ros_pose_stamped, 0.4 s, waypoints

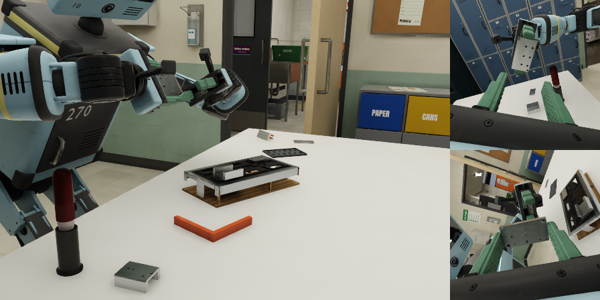R 496 -210 335, 0 99 -11, 52 -10 -85, 65. L 501 -121 310, 0 -100 0, -86 0 -50, 53. Base. Camera 945 -961 422, -37 89 -25, 92 39 2
right_pose: {position: {x: 0.4964, y: -0.2104, z: 0.3346}, orientation: {x: -0.718, y: -0.204, z: -0.179, w: 0.641}}
right_gripper: {position: 0.0652}
left_pose: {position: {x: 0.5013, y: -0.1214, z: 0.3102}, orientation: {x: 0.352, y: -0.613, z: 0.613, w: 0.352}}
left_gripper: {position: 0.0527}
base: {forward: 0.0000, left: 0.0000, turn_left: 0.000}

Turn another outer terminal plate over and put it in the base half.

right_pose: {position: {x: 0.5001, y: -0.1625, z: 0.3112}, orientation: {x: -0.685, y: -0.183, z: -0.185, w: 0.681}}
right_gripper: {position: 0.0552}
left_pose: {position: {x: 0.5009, y: -0.1208, z: 0.3093}, orientation: {x: 0.353, y: -0.613, z: 0.613, w: 0.352}}
